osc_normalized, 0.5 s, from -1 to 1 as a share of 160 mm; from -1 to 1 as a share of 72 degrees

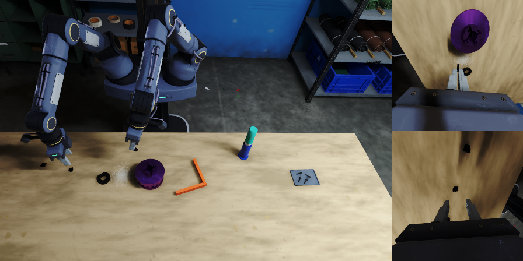R 551 -307 87, -3 8 -100, -99 -15 2, 40. L 543 -50 151, 11 -24 -97, 97 -17 15, 4. Base. Camera 1146 89 987, -63 10 -77, 6 99 8

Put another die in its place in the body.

[0.025, -0.089, -0.241, -0.045, -0.017, -0.015, 0.27, 0.130, 0.068, -0.137, 0.145, 0.109, 0.328, 1.00, 0.000, 0.000, 0.000]
